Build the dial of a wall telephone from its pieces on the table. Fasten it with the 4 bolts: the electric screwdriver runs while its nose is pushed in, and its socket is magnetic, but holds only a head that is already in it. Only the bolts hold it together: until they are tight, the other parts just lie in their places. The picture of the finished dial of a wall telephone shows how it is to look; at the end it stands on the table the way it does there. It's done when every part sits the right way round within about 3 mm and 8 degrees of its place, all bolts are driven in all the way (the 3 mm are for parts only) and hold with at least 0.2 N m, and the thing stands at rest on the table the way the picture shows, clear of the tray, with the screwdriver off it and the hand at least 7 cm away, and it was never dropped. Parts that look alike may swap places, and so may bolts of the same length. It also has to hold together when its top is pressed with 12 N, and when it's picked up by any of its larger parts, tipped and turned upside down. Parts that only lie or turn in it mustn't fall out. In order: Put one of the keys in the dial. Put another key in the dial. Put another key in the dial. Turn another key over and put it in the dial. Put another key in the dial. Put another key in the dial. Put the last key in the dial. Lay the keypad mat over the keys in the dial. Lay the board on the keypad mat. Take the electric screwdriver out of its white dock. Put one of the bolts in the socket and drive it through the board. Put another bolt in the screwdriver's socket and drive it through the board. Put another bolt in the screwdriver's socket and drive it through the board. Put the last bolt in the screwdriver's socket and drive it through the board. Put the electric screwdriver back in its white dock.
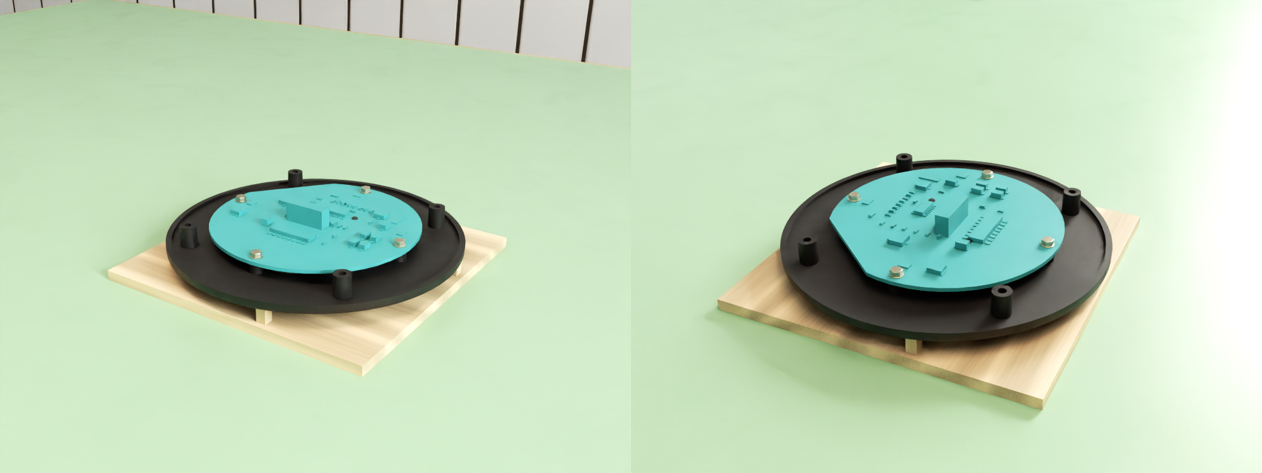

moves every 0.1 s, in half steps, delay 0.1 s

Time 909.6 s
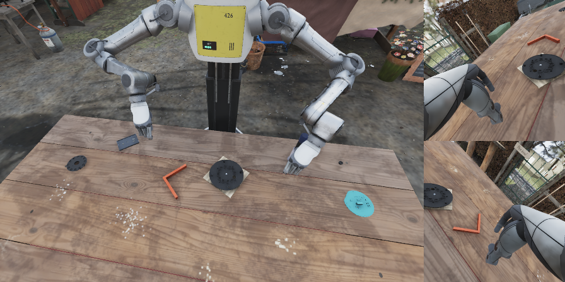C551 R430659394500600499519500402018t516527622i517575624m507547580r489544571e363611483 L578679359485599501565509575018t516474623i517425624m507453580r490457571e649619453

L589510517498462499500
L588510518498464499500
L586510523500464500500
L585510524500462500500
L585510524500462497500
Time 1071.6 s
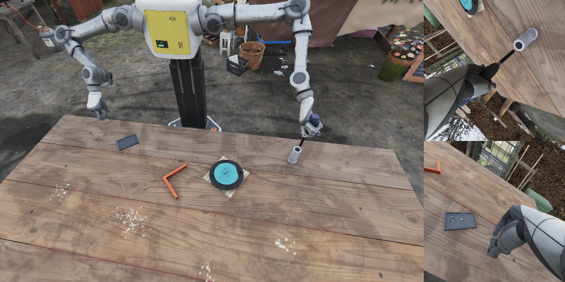C551 R347686449511599497484499401000t518539621i519562621m507547576r489544568e291617544 L617652390580527446560450563000t525419622i525415603m506443588r487450585e595579507

R521522479494534492500t499497502i499504503m500500502r500499504
R521524479494534492500e531576480
R521526479494534492500r500500505
R521528479494532492500m500500502
R520530480494532492500m500500502
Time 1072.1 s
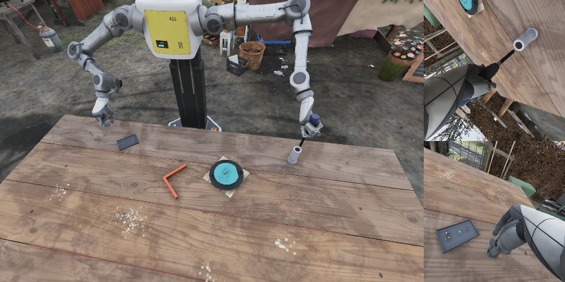C551 R354693442518597487451497413002t517537622i519565624m507547577r489543571e299638540 L617652390580527446560450563000t525419622i525415603m506443588r487450585e595579507

R520532483492528493500m500500502
R516534488495520496500m500500502
R511530491498510499500
hold
hold
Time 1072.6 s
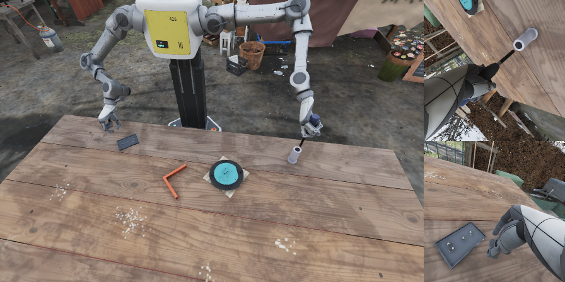C551 R359701438519596480436497423003t517537622i519565624m507546580r489544572e309653537 L617652390580527446560450563000t525419622i525415603m506443588r487450585e595579507

R497498503
hold
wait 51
R502500501498502499500
R514506499497502497500
R527514497495502493500
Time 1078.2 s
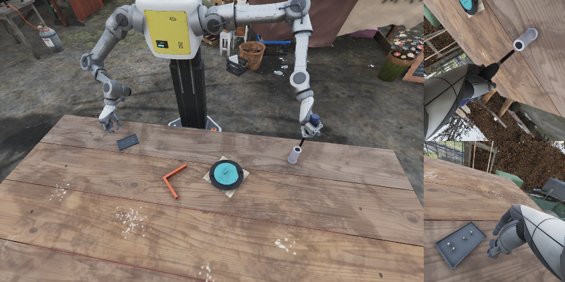C551 R359701437519596479436496424003t517537622i519565624m507546580r489544572e310654537 L617652390580527446560450563000t525419622i525415603m506443588r487450585e595579507

R541522493492506485500e530534502 Lr500501496
R549528493489510477500
R553528494486510474500
R553526494484510476500
R546522493487508481500e543538511
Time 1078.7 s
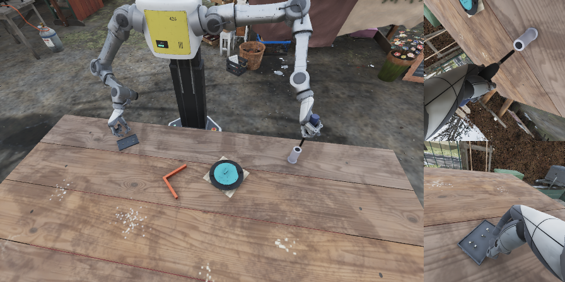C551 R372707435533589469430501428003t517537622i519565624m507546580r489544572e318663539 L617652390580527446560450563000t525419622i525415603m506443588r487450585e595579507

R535518494492504488500
R520510496
hold
R499500502
hold
hold
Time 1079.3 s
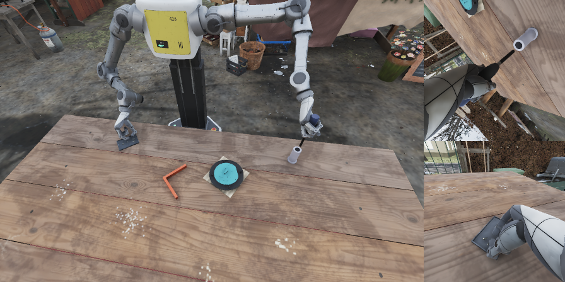C551 R379711433538585464429503430003t517537622i519565624m507546580r489544572e326669541 L617652390580527446560450563000t525419622i525415603m506443587r487450585e595579507

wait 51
R503500497500502500500
R512502486
R516508482500504500500
R513516485500506500500
R508520491
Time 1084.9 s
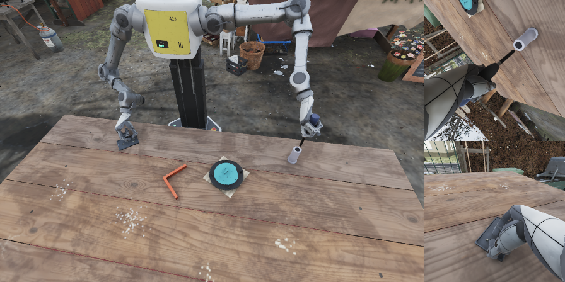C551 R381712430538585464428503431003t517537622i519565624m507546580r489544572e328671538 L617652390580527446560450563000t525419622i525415603m506443587r487450585e595579507

R504514495
R500506500
hold
hold
Rt500499500
hold
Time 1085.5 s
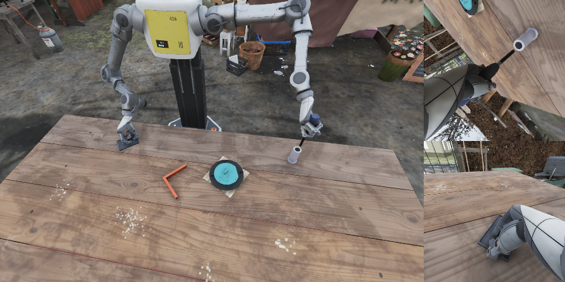C551 R382714429537585463426503432002t517537622i519564623m507546580r489544572e331673537 L617652390580527446560450563000t525419622i525415603m506443587r487450585e595579507

Ri500501501
hold
Ri499502501
hold
Ri499502502
Rt500499501
hold
Ri499503502
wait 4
Ri499504502
hold
hold
hold
R499506502t500503500i500498501
Rt501505500i501496500
Ri501496500
Rt501505500i500496500
Rt501504501i500496501
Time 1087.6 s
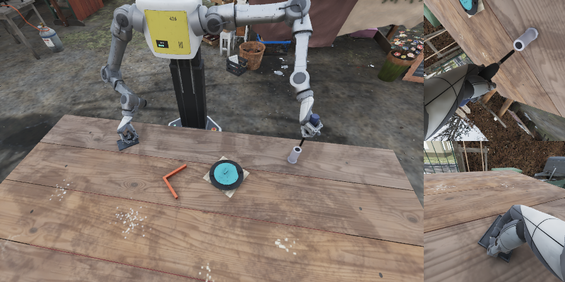C551 R382714429537585463426503432000t518541622i520560623m507546580r489544572e331673537 L617652390580527446560450563000t525419622i525415603m506443587r487450585e595579507

hold
Rt500499500i500501500
Rt500504499i500497499m500501499r500500499
Rt501507497i501494497m500500497r500500497
Rt501506498m500500496
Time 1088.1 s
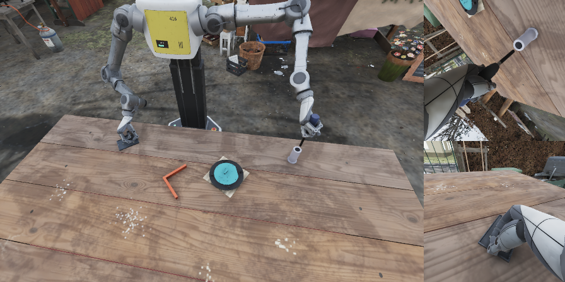C551 R382715429537585463426503432000t519544622i520558623m507547580r489544571e331673537 L617652390580527446560450563000t525419622i525415603m506443587r487450585e595579507

Rr500500497
Rm500500497r500500497
Rm500500497r500500497
Rm500500497r500500497
Rm500500497r500500497
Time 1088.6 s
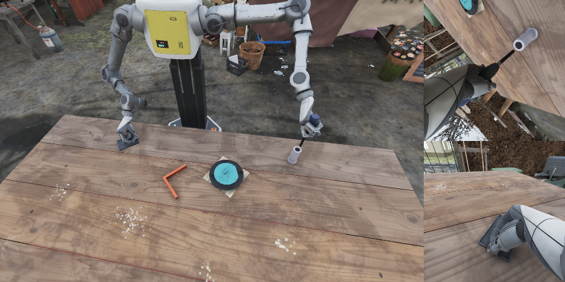C551 R382715429537585463426503432000t519544622i520557623m507547575r489544566e331673537 L617652390580527446560450563000t525419622i525415603m506443587r487450585e595579507

Rm500500497r500501497
Rm500500497r500501497
Rm500500497
Rm500501498r500501498
Rm500501498
Rr500501499
Rm500501499r500501499
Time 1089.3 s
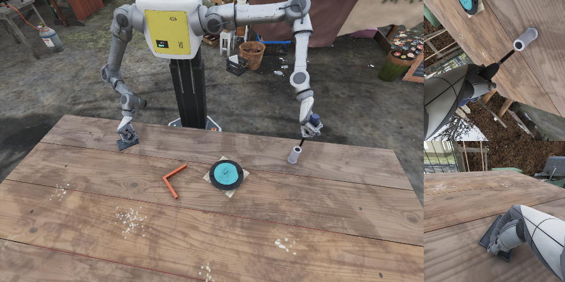C551 R382715429537585463426503432000t519544622i520557623m507548568r489545561e331673537 L617652390580527446560450563000t525419622i525415603m506443587r487450585e595579507

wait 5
R499502504
R499496504
R497490503e495496493
R497482500
R499478502
R497480503
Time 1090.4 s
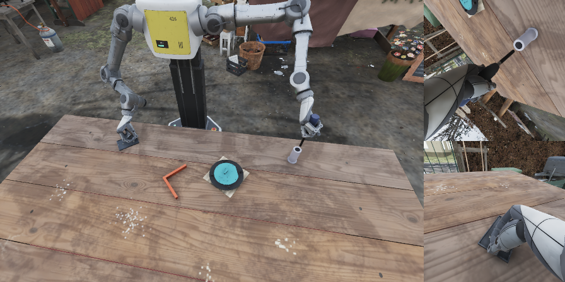C551 R382713429537585463426503433000t519544622i520557623m507549568r489546560e330673536 L617652390580527446560450563000t525419622i525415603m506443587r487450585e595579507

R496484502
hold
hold
hold
hold
hold
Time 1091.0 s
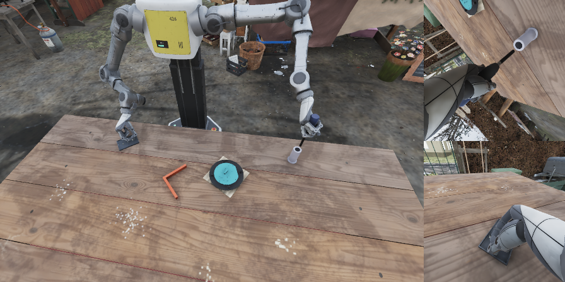C551 R382710429537585463426503432000t519544622i520557623m507549568r489546560e330672536 L617652390580527446560450563000t525419622i525415603m506443587r487450585e595579507

hold
hold
hold
hold
hold
R499498502
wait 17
R500498503498502499500
R508498509497506497500 L483492501
R518496516495508496500 L462488498
R527498521491516495500e538526517 L433488494502500501500m500501496
R533502526488524492500 L412492491503498503500
R536506529485528492500 L400496487506498505500r500501496
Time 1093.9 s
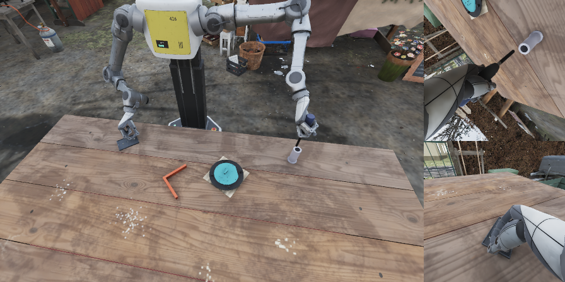C551 R385709431536583458422502438000t519544622i520557623m507549568r489546560e334676539 L610651389580528446560450563000t525419622i525415603m506443587r487450585e595579506

R535508530485530492500 L398500482510498506500
R533510529484528494500 L400502481513496506500
R532512528484528494500e567524533 L397504481513496506500r500501496
R528516522487522494500 L397504484513496506500
R520518517490514496500 L397504484515496508500m500501496
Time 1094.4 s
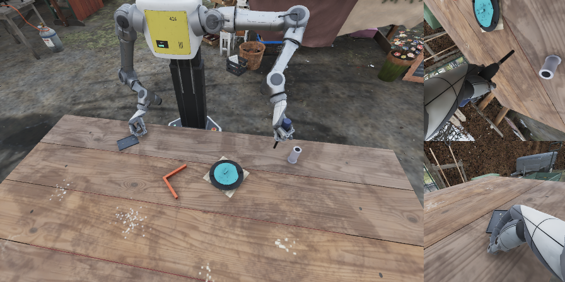C551 R393711437529575441410501457000t519544622i520557623m507549568r489546560e353684549 L587652385580534451560448560000t525419622i525415603m506443587r487450585e594589496

R509514511496508499500 L397504487515496508500r500501496
L396504488515494508500
L397508492517494507500
L399510494517494507500r500501496
L400510495517494507500
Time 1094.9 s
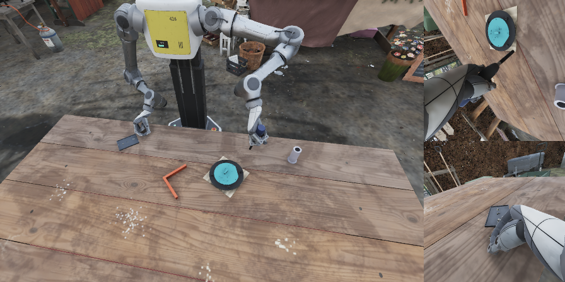C551 R397714439524571434406501466000t519544622i520557623m507549568r489546560e358686552 L558655381579546460561442555000t525419622i525415603m506443587r488451584e587603479

L399512497517494507500e446534426
L399514497517494507500r500501496
R499498502 L401516498517494507500m500501496
L401516501519494509500
L401518504520494507500
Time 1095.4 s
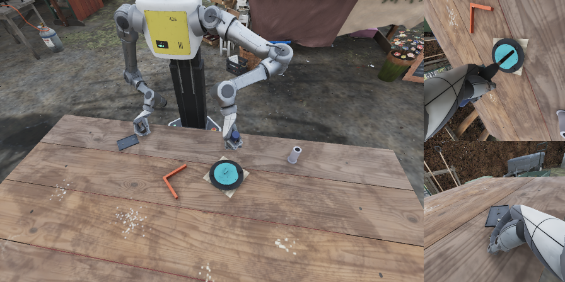C551 R397714439524571434406501466000t519544622i520557623m507549568r489546560e358686551 L534660380579555471561438549000t525419622i525415603m506443587r488451584e572613461

L400518505519494506500r500501496
L400520508519494506500
L400522511519494506500
L400522513520494507500
L399522515520494507500
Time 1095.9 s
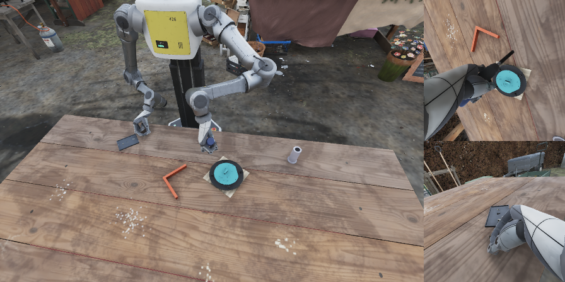C551 R397714439524571434406501466000t519544622i520557623m507549568r489546560e358686551 L506667382577563488562432540000t525419622i525415603m506443587r488451584e553620446

L399522518519494506500
L402524520519494506500
L405526523519494506500r500501496e419514474
L407530524519496506500e423496472
L405530526519496506500m500501496
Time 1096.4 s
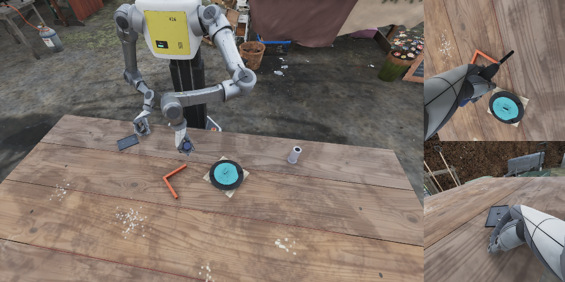C551 R397714439524571434406501466000t519544622i520557623m507549568r489546560e358686551 L480675387574567504563428530000t525419622i525415603m506443587r488452584e530626437

L405530526519494506500e415506484
L407532527519494506500
L410534527519494506500
L413538533519494506500
L412538537519494506500
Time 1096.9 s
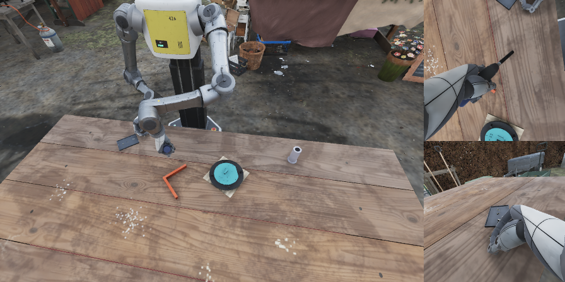C551 R396714439524571434406501466000t519544622i520557623m507549568r489546560e358685552 L455684394572566520563425520000t525419622i525415603m506443587r488452584e508628433

L412540540517494505500
L415542542517494505500r500501496
L425546543517496505500e419500511
L446542535513496503500
L469534520506498502500m500501496
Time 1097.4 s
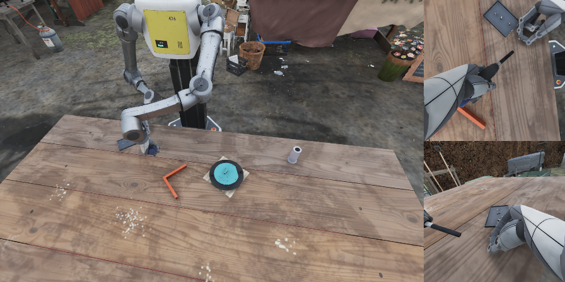C551 R396714439524571434406501466000t519544622i520557623m507549568r489546560e358685552 L432696405569563536564424509000t525419622i525415603m506443587r488452583e484631436

L488520511
L499506504
hold
hold
hold
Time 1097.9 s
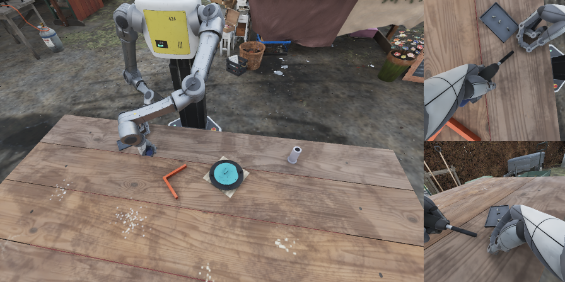C551 R396714439524571434406501466000t519544622i520557623m507549568r489546560e358686552 L428701407569562539564424508000t525419622i525415603m506444587r488452583e478632438

hold
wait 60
L500498506
L491502519503500503500
L482506529
L485506526503500503500
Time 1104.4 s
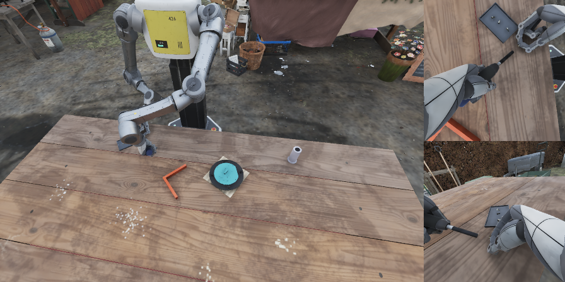C551 R396714439524571434406501466000t519544622i520557623m507549568r489546560e358686552 L427702409568562539565424507000t525419622i525415603m506444587r488452583e478633439

L493504517
L495502512
L498502509
L499500507
L499500507
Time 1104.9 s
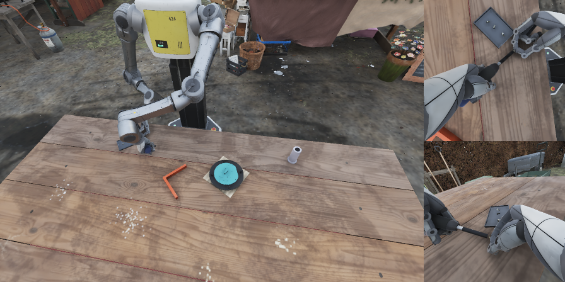C551 R396714439524571434406501466000t519544622i520557623m507549568r489546560e358686552 L424703413568562540565424506000t525419622i525415603m506444587r488452583e477635440

hold
hold
hold
hold
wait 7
Rt501506498
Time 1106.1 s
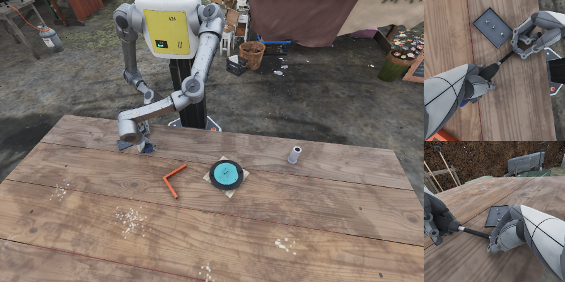C551 R396714439524571434406501466000t519544622i520557623m507549568r489546560e358686552 L424704414568562540565424506000t525419622i525415603m506444587r488452583e477635440

Rt501509497i502492496
Rt501510497
Rt501509496i501491496
Rt501509496
Rt501509496
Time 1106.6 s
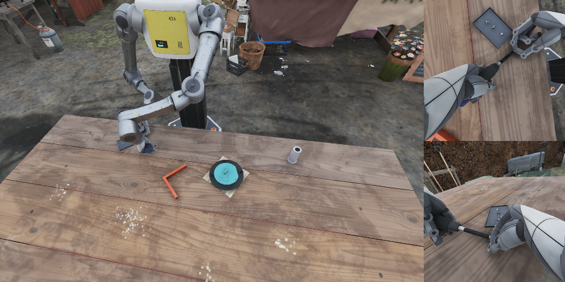C551 R396714439524571434406501466000t519545623i520556623m507549568r489546560e358686552 L424704414568562540565424506000t525419622i525415603m506444587r488452583e477635440

Rt501509495
Rt501510495
Rt501510495
Rt501510495
Rt501510495
Rt501510495
Rt501510495 L499498504
Rt501510495 L498496509497502500500
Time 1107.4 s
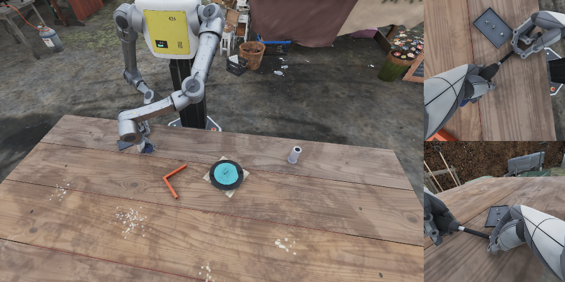C551 R396714439524571434406501466000t519545623i520556623m507549568r489546560e358686552 L424704414568562540565424506000t525419622i525415603m506444587r488452583e477635440

Rt501510495 L495496512496502499500
Rt501510495 L494496513495504496500m500501496r500501496
Rt501510495 L490496515495504496500i500507498
R504494498t501510495 L488494514495506496500
Rt501510495 L492494512497506497500m500501496
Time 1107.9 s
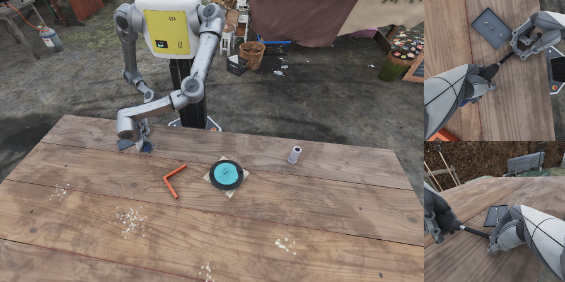C551 R396714440524571434406501466000t519545623i520556623m507549568r489546560e358685552 L422703415570561537563423508000t525419622i525415603m506444586r488453583e477635440

Rt501510495 L496494507497504497500r500501496e491492498
Rt501510495 L500494503i500507498
Rt501510496 L504494498m500501496
Rt501510496 L504492495497504500500r500501495
Rt501510495 L504490495
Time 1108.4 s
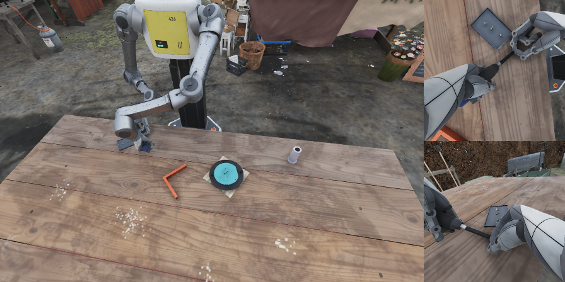C551 R396714439524571434406501466000t519545623i520556623m507549568r489546560e358686552 L422702415572561535562422508000t525419622i525415603m506444586r488453583e476634440

Rt501510495 L501488496497504497500
Rt501510495 L500488497495504496500
Rt501510495 L499492502
Rt501510495 L500498506
Rt501510495 L501500508
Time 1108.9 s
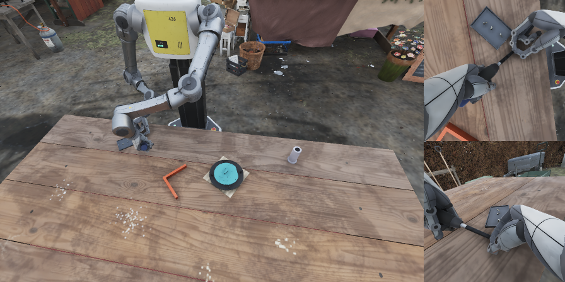C551 R396714439525571434406501466000t519545623i520556624m507549568r489546560e359686551 L422700414574560531560421508000t525419622i525415603m506444586r488453583e475632439

Rt501510495 L499502510
Rt501510495 L498504511
Rt501510495 L495504514
Rt501510495 L497502513
Rt501510495
